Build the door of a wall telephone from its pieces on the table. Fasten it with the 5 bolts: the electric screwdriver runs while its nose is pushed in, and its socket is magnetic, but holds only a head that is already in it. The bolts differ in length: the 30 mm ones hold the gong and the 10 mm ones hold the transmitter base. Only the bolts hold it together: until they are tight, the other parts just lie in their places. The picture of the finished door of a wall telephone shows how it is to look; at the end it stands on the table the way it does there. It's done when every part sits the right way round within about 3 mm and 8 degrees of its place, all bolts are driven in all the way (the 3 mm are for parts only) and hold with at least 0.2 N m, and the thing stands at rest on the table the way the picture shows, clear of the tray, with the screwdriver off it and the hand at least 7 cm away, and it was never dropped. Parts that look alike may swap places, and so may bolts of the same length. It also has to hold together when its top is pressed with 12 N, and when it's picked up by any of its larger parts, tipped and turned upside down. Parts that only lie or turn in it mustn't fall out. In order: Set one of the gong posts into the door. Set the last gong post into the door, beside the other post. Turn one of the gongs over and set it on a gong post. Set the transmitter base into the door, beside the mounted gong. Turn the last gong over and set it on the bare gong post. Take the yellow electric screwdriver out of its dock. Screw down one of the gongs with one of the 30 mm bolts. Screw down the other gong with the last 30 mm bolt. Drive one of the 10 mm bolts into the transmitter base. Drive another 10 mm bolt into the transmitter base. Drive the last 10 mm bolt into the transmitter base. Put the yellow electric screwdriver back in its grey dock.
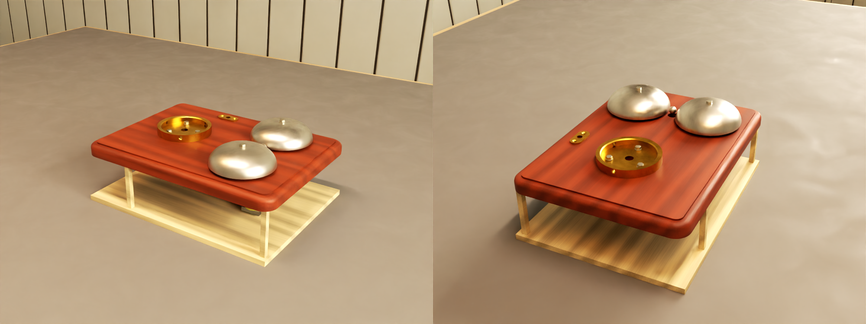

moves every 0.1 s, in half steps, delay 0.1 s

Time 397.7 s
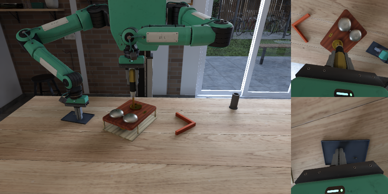C526 R411633461500600500401500513002e343538509 L484582456500600501400500501028e577525454

hold
hold
L502506501
hold
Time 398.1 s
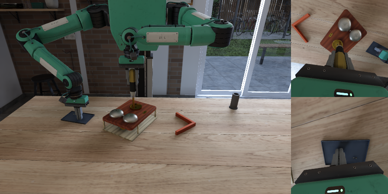C526 R411633461500600500401500513002e343538509 L484582456500600501400500501028e577525454

hold
L501504502
hold
hold
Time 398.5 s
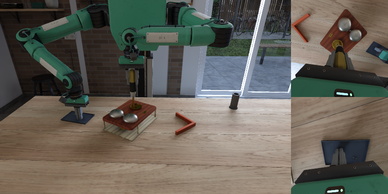C526 R411633461500600500401500513002e343538509 L484582456500600501400500501028e577526454

hold
hold
L501504502
L501506502
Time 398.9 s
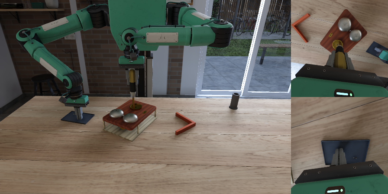C526 R411633461500600500401500513002e343538509 L484582456501600500400501501028e577526454

hold
hold
hold
hold
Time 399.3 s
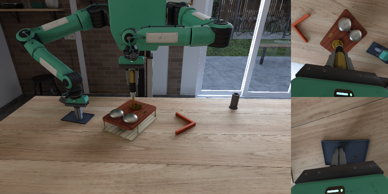C526 R411633461500600500401500513002e343538509 L484582456501600500400501501028e577526454

hold
hold
hold
L501506502
